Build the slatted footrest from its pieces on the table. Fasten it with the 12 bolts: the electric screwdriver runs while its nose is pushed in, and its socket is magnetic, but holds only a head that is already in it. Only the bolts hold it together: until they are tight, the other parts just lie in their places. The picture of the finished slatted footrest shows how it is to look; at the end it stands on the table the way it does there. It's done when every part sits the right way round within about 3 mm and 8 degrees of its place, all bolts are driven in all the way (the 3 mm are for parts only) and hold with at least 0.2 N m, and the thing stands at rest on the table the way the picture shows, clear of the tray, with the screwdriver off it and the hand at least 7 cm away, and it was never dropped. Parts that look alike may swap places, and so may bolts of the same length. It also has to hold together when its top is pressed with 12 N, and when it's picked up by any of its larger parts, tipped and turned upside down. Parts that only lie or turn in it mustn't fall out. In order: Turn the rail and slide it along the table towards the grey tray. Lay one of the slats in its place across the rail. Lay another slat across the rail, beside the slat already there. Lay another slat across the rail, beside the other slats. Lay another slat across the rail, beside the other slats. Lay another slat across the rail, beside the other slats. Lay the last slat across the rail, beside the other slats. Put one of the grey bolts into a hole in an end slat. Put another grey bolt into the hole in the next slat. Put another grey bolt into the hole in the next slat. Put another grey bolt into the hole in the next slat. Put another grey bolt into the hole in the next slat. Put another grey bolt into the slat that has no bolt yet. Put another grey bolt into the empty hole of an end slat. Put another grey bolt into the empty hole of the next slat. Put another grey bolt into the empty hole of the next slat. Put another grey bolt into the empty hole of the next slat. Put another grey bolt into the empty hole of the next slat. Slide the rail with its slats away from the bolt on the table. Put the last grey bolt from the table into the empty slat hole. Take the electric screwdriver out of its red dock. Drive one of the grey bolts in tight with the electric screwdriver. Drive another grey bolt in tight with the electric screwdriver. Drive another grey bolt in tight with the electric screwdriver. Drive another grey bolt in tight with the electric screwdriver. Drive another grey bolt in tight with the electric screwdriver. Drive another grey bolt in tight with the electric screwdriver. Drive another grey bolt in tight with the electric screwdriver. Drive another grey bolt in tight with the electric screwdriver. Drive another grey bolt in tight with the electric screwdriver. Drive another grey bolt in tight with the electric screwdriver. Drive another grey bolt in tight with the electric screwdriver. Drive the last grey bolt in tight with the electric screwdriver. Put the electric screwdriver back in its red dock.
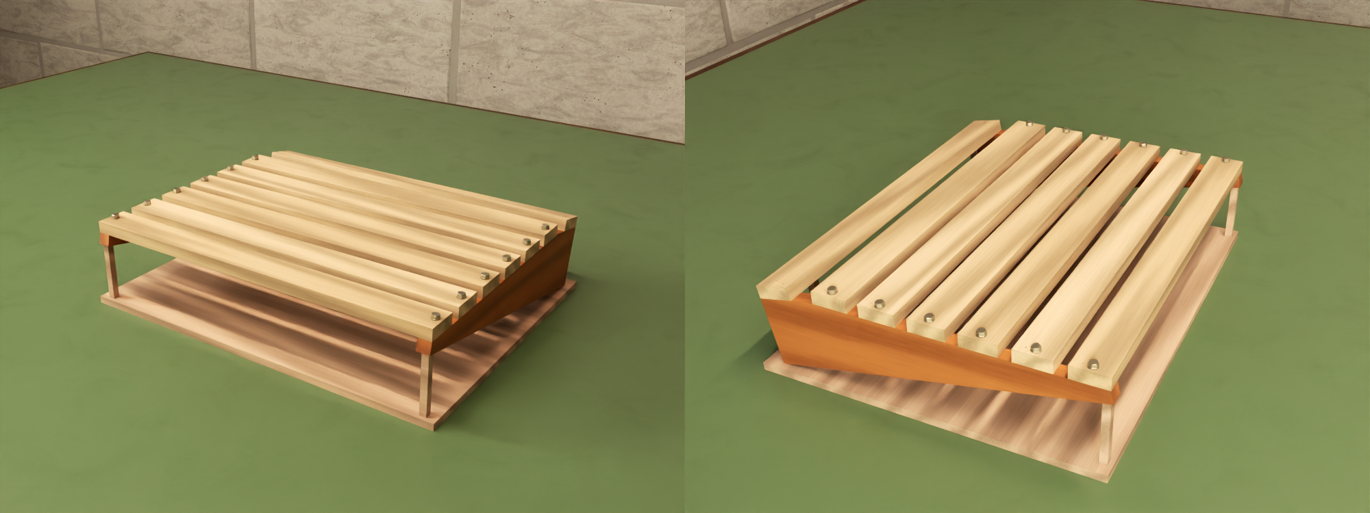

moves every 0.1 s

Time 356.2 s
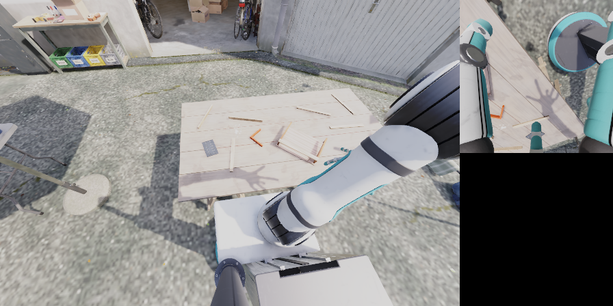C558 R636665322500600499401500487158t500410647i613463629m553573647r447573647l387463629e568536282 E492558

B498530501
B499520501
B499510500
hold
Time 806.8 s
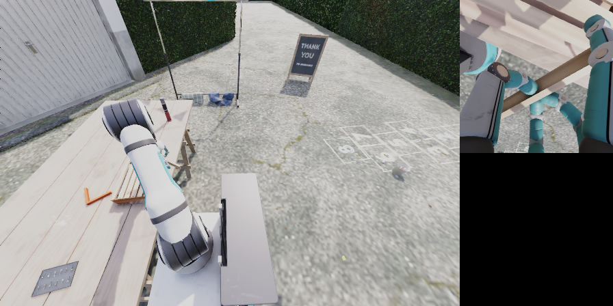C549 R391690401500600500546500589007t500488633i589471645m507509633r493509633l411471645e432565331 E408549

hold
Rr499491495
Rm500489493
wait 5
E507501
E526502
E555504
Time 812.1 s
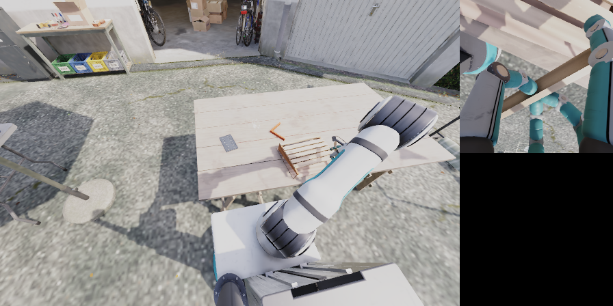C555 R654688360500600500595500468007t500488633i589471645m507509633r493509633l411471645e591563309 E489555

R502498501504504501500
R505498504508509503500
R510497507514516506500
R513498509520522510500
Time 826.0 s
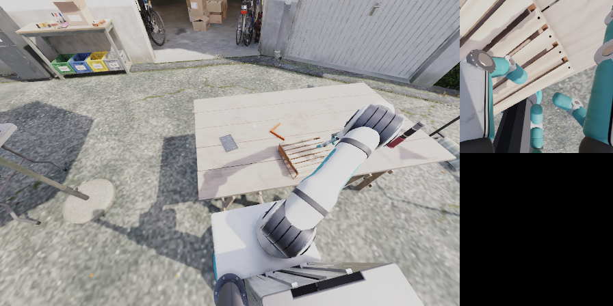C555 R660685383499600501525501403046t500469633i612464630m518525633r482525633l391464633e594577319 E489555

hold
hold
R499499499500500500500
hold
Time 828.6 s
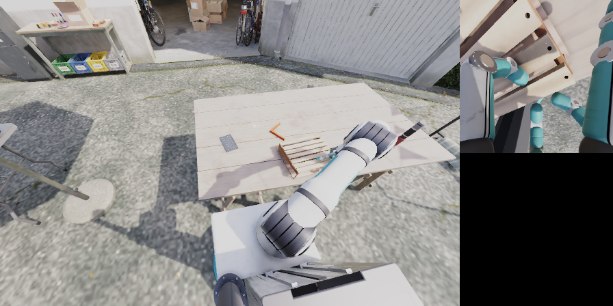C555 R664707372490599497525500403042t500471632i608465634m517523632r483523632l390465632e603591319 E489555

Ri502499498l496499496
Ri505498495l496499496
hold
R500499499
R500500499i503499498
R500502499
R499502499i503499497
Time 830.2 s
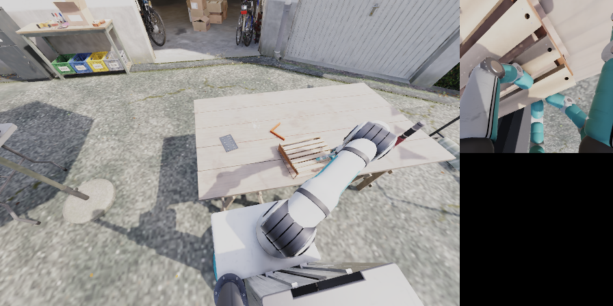C555 R664707373490599497525500403026t500479634i613463629m511517635r489518635l390465632e603591319 E489555

Rt500503494i494502505m500497494r501496494l502500502
Ri494502505m500497497r501496497l505501504
Rt500505498i494502505m499497499l507502505
Ri494502505l506502505
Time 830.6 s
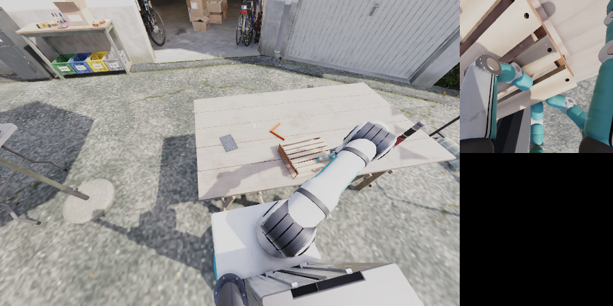C555 R664708372490599497525500403027t500478631i607465634m512517631r488518632l395466636e603592319 E489555

Ri494502505l506502505
Ri494502504m500496498r501495497l506502504
Ri494502504l503501502
Ri494502504l502501501
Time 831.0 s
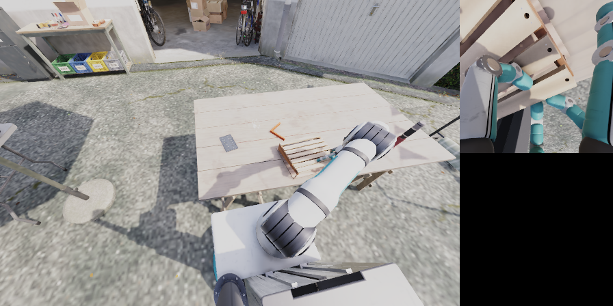C555 R664708372490599497525500403026t500479631i599468640m512517632r488518632l402468641e603592319 E489555

Ri493502504l503501502
Ri494502503r500495498
Rl503501502
Ri496501502
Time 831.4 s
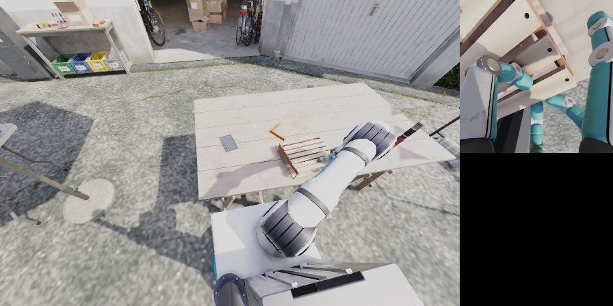C555 R664708372490599497525500403026t500479632i592470644m512517632r488518632l404469642e603592319 E489555

Rl501500500
Ri497501501m500496499
Rl501500500
Rr500494497l503501502
Rl504502502
hold
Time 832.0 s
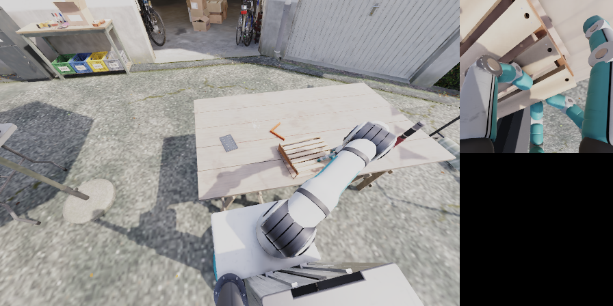C555 R664708372490599497525500403026t500479632i589471645m512517632r488517632l405469643e603592319 E489555

Rm501496498l503501501
R500499499500500500500r500494497l504501502
Rl505501502
Rr499494497
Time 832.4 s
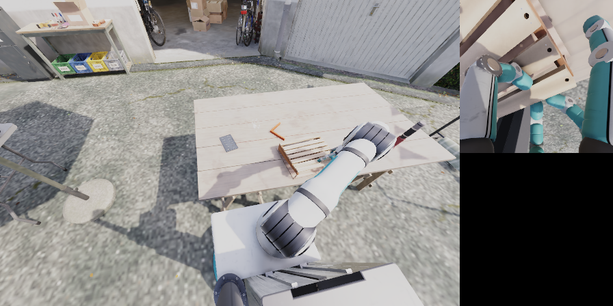C555 R664708372490599497525500403026t500478632i589471645m512517632r488517632l407470643e603592319 E489555

R499499499502500500500
R499498498506500501500
R500497497508500502500
R500497497508499502500
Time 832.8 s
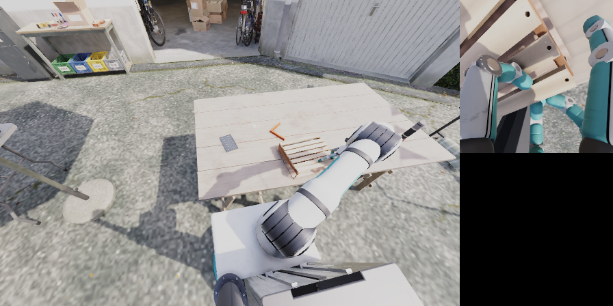C555 R664707372487599505525508403026t500478632i589471645m512517632r488517632l410471645e604590317 E489555

R500498498506499501500
Rm501496499
R500499499
R500500500
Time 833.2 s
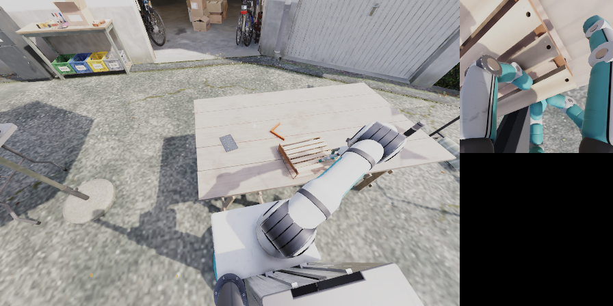C555 R664707372487599509526512404026t500478632i589471645m512517632r487517632l411471645e605589315 E489555

hold
R497499499499500500500m502496499
R497499499498500500500t500505497
R500499500497500499500
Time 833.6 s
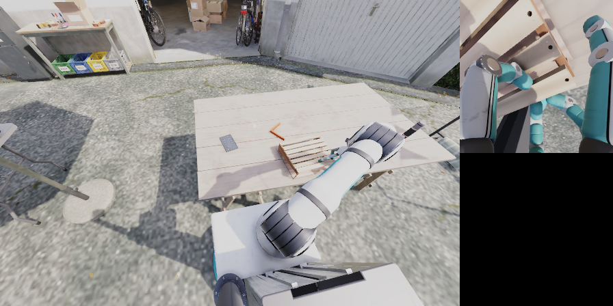C555 R664708372487599507526510404027t500478632i589471645m512516632r487517632l411471645e604589316 E489555

hold
hold
R498499498
hold
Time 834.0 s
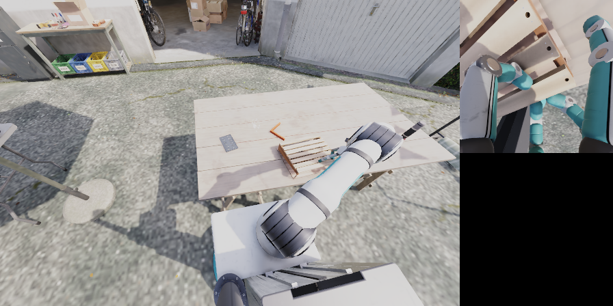C555 R664708372487599505526508404027t500478632i589471645m513516632r487517632l411471645e604590316 E489555

Rr499495498
hold
hold
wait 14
R500497499
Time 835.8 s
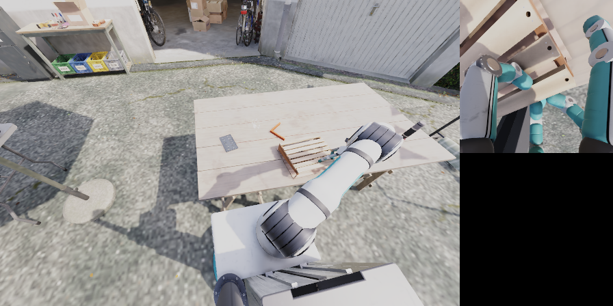C555 R664708372487599505526508404027t500478632i589471645m513516632r487517632l411471645e604590316 E489555

R501495499
R500495499
R498497498
R498498499
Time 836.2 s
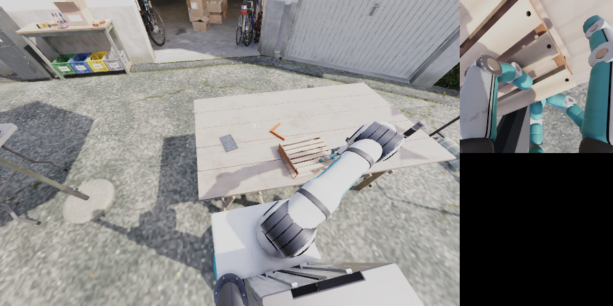C555 R664707372488599505526508404027t500478632i589471645m513516632r487517632l411471645e604589316 E489555

R501498500
R501499499
R498499498
R498499498
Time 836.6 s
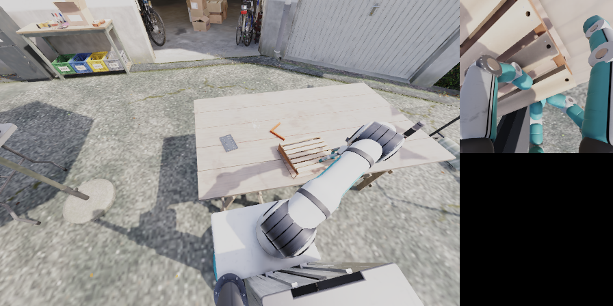C555 R664706372488599505526508404027t500478632i589471645m513516632r487517632l411471645e604589316 E489555

R501498500
R501499500
R498499499500499500500
R498499498
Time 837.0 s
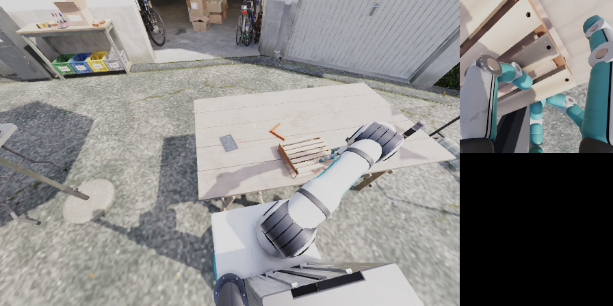C555 R664707372487599505526508404027t500478632i589471645m513516632r487517632l411471645e604589316 E489555

R501498499
R501498499
R498499498
R499499499
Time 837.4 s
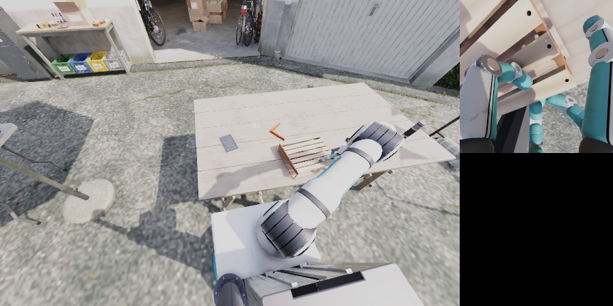C555 R664707372488599505527508404027t500478632i589471645m513516633r486517633l411471645e604589316 E489555

R501499499
hold
R500498499
hold
Rr501495497
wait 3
Rm500497498
hold
hold
Rt500505496
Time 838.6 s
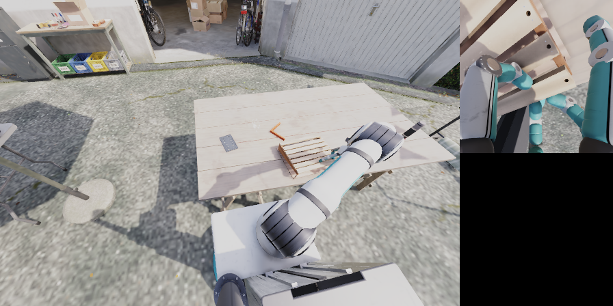C555 R665707372487599505527508404027t500478632i589471645m513517632r486517633l411471645e604589316 E489555

hold
hold
hold
Rr502495497
Rm500497499
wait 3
Rt500505497
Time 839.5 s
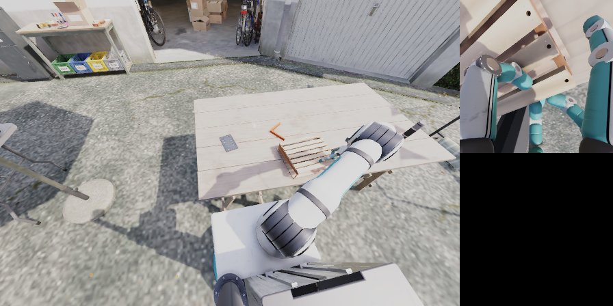C555 R665707372487599505527508404027t500478631i589471645m513517632r486517633l411471645e604589316 E489555

R500499500498500500500
R500499500497501499500
R500500500497501499500
R500501500497500499500t500504498r502496498
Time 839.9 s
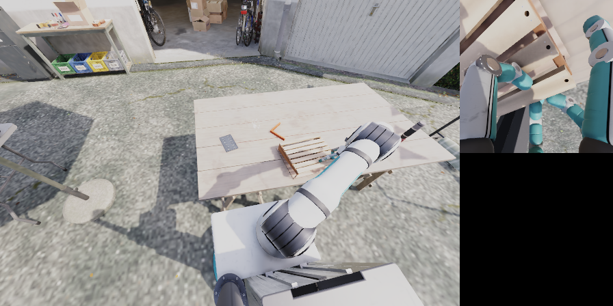C555 R665707372488599501526504404027t500478631i589471645m513517632r486517633l411471645e604590317 E489555

Rt500501499m500499499r501499499
Rt500499500m500501500r499500500
Rm501501500r499501500
Rt500499500
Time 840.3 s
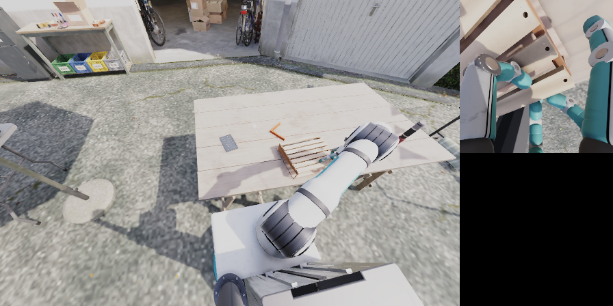C555 R665707372489599500526503404029t500477632i589471645m513518633r486517633l411471645e604591318 E489555

Rm501501500r499501500
Rt500499500i502500499m502501500r499502500l499499499
R499497499500501500500m501501500
R499496499l498499499
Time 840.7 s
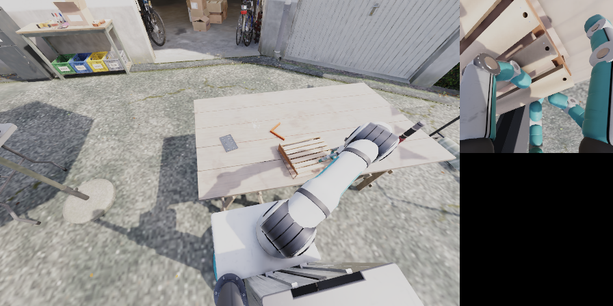C555 R665707372488599500525503403033t500476632i590471644m515519633r485519633l410470644e604591318 E489555

R498496501i506498497m500501500l494498497
R498498503i511496494l489497494
Ri516494490r501500500l488497492
R499499500l490497493
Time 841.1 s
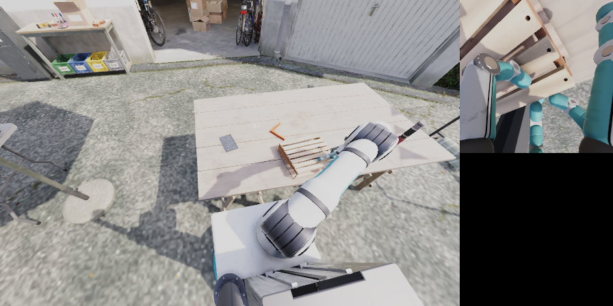C555 R664707373488599500525503403034t500476632i603466637m514521633r485520633l399467638e604591318 E489555

R500499496l493498495
R501499493i503499498l496499498
R500499493i502500498l497499499
R499498496t500498501i503499497m501501500r499502500l496499497
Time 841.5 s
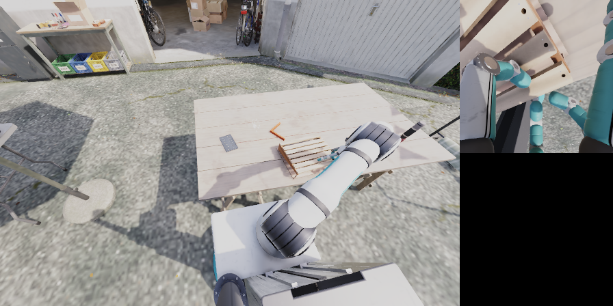C555 R665706371488599500525503403034t500475632i607465634m515520633r485520633l392465634e604590317 E489555

R499496500t500498501i503499497m501502500l496499497
R499495502m501501500
R498493501t500496500i502499498m503504500r497503500l498499498
R497490499t500495500i502499498r497504500l497499497
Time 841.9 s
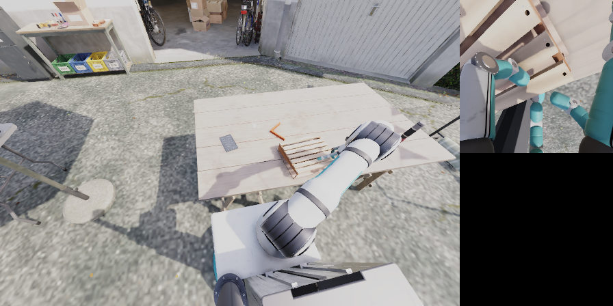C555 R664705372488599500525503403040t500472633i611464631m517523633r483523633l390464632e603590317 E489555

R494484499501496499500t500496500
R490477499501490498500i502500499
R484470499501481496500
R478466499501474495500l499500499
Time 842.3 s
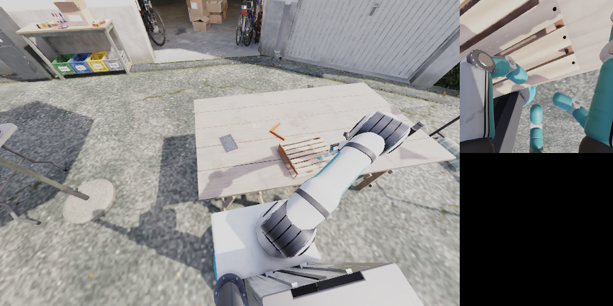C555 R659695372493600500544503410046t500469633i613463629m518525633r481525633l388464630e599580316 E489555

R475465499501470495500
R475468499501470495500
R480476498501477496500
R487485499500485498500
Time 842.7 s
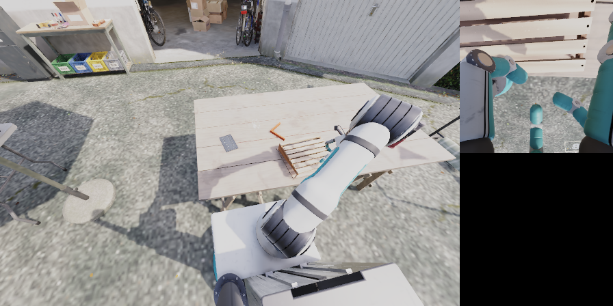C555 R651683372500600500574500433046t500469633i613463629m518525633r481525633l387464629e590565314 E489555

R494493499500493500500
R498497499500498500500
hold
hold
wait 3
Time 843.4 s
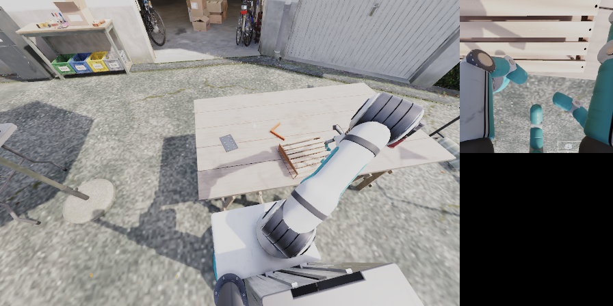C555 R650682372500600499577500436046t500469633i613463629m518525633r481525633l387464629e588563313 E489555

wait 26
R500500499m499499500r501498500
R505505499500506501500m499499499r501499499
R512513499500513503500t500502499i499500501m498498498r502498498l502500502
R523525500500523504500t500504498i496501504m497496498r503496498l506502505
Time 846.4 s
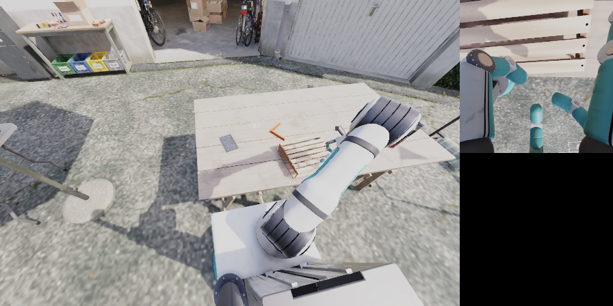C555 R654686372497600499568502427043t500470632i613463629m517523632r483524632l388464630e591567314 E489555

R532533500500530505500t500505497i493502506m497496498r503496498
R533535500500531506500i493502506l506502505
R530533501500529505500t500499502i503499497m502502502r499502502l495498496
R521526501500520503500r498503502
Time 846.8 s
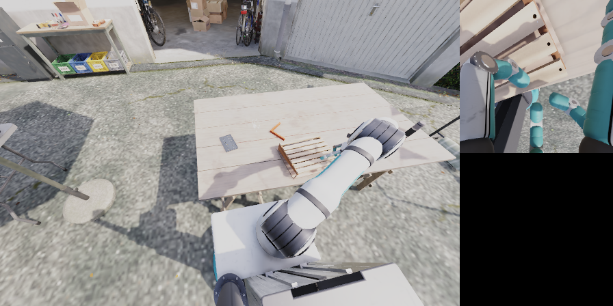C555 R667701373489599501530505405038t500473632i609465633m516521632r484522632l390464632e602586316 E489555

R511519500500511501500m502503502
R504511500
R501507500500501500500
R500503499
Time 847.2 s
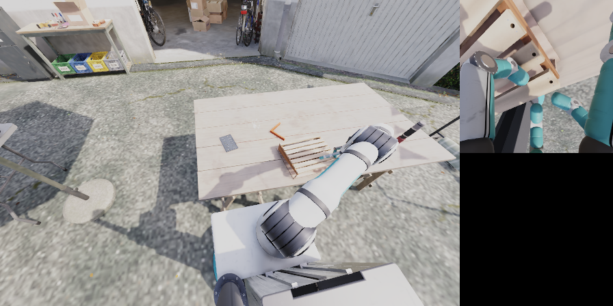C555 R669706373488599502524505403042t500471633i612463629m517523633r483523633l388463629e605594317 E489555

hold
hold
hold
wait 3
R500501499
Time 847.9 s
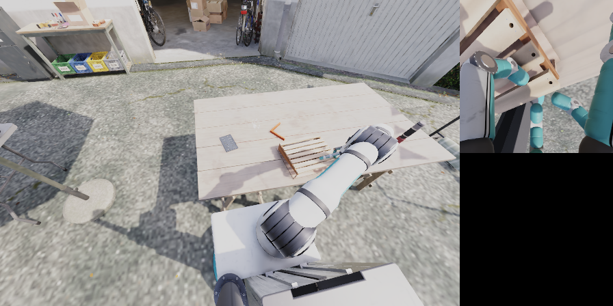C555 R669706373488599502525505403042t500471633i612463629m517523633r483523633l388463629e605594317 E489555

R500503500t500503500m499498500r501499500
R500503499t500506500m497496500r503496500
R499500499t500509500m495493500r505493500
Rt500511500m494491500r506491500
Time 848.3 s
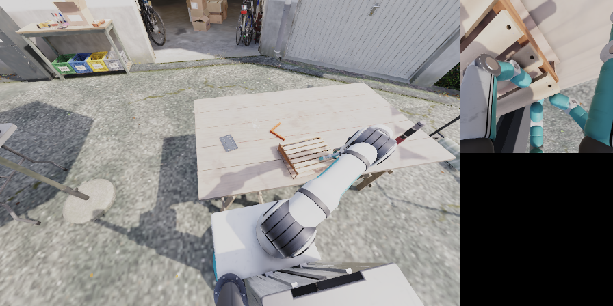C555 R669708373488599502525505403033t500476633i612463629m514520633r485520633l388463629e606596317 E489555

Rt500499499m493491500r507490500
Rt500501498m500500499r500500499
Rt500503495i496501503m500499496r500499496l502501502
Rt500508495i494502505m501499496r499499496l506502505
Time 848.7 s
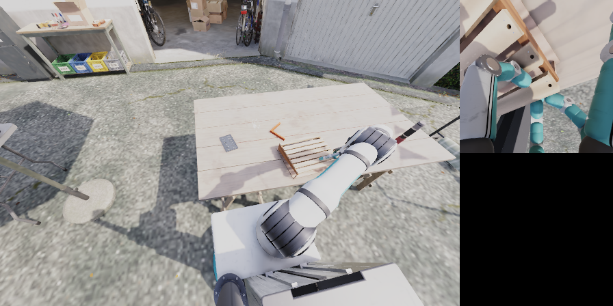C555 R669708373488599502525505403027t500477633i612464630m511516633r489517632l388463630e606595317 E489555

Rt500507496i494502505l508503507
Ri494502505m500497499r500497499l508503506
Ri494502505l505501503
Ri494502504r500496498l502501502
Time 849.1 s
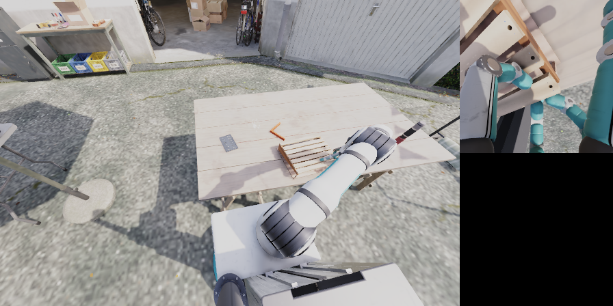C555 R669708373488599502525505403026t500478632i605466635m511517631r488517632l399467639e606596317 E489555

Ri494502504
R500497498i494502504
R500495499i493502504l499500499
Ri493502504
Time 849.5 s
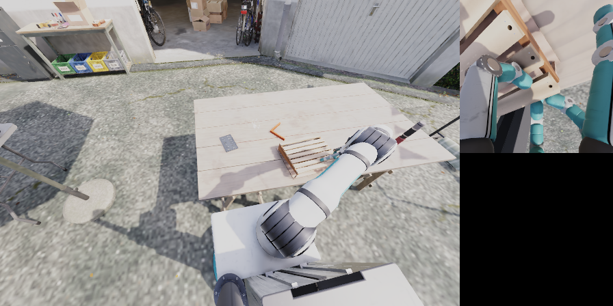C555 R669708373488599502525504403026t500478633i597468641m512517632r488517632l400468640e606595317 E489555

Ri493502504l502500501
Ri494502503l504501502
R499496500r500495498
R499497500m500496498l504501502
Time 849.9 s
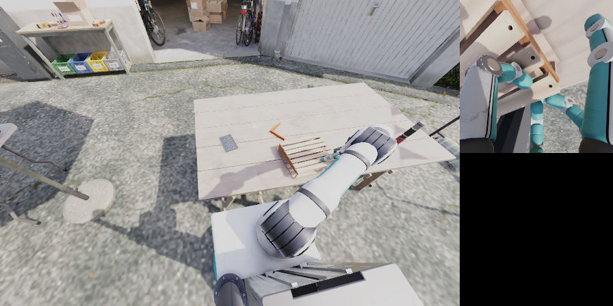C555 R669707373488599502525504403027t500478633i590471645m512517632r488518632l404469642e605595317 E489555

R499498500l504501502
R499500500l504501502
R499501500499500499500t500504497m500497498r499496498
R499501499t500501499m500499499r500499499l499500500
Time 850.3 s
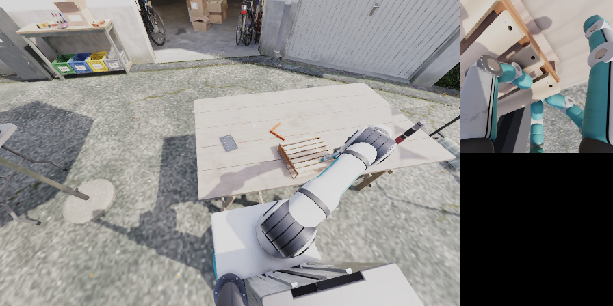C555 R669708373489599501525504403026t500478633i589471645m512517632r488518632l408470644e605596318 E489555

Rt500499500m500501500r499500500l497499499
Rr499501500
Rt500499500m501501500
Rt500498500r499501500
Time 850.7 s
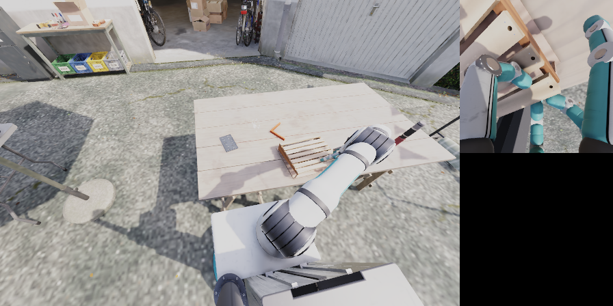C555 R669708373489599501525503403028t500477633i589471645m512518632r488518632l404469643e606596318 E489555

Rt500497500m502502500r499502500
Rl499500499
Rt500497501
R499497500t500497501l499500499
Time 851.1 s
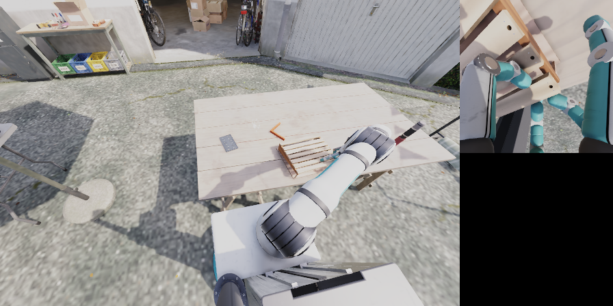C555 R669708373489599501525503403032t500476632i589471645m513519632r487520632l404469642e606596318 E489555

R499495500l501500500
R498496502t500497502
R498498502t500500501i510497495l494498496
Rt500501500i514495492m501500500r499500500l490497493
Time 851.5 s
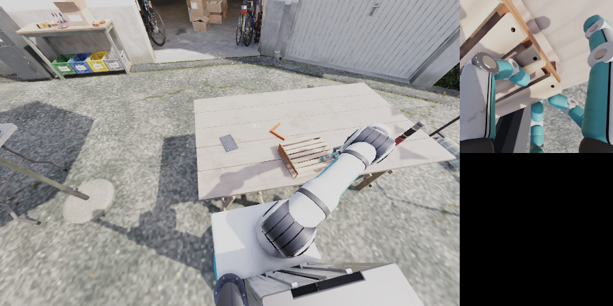C555 R669707374489599501525503403035t500473633i591470644m514521632r487521632l404469641e605596318 E489555

Ri512496493
R500498496i507498495
R500498492r499499501
Rt500501500i503499498l498499499
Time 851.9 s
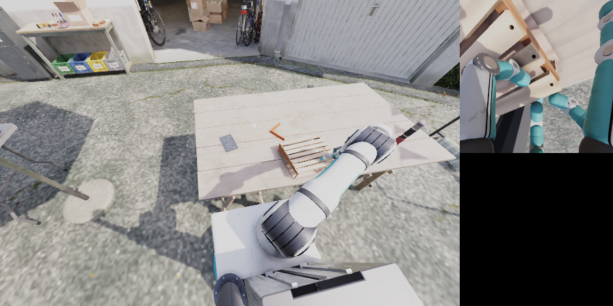C555 R669707373489599501525503403035t500474633i603466637m515520632r486520632l395466635e605595317 E489555

Rt500499499i506498496m501502500r499502500l496499497
R500497500r499502500l496499497
R499496502
R499493502t500496500i502499498m503503500r497503500l497499498
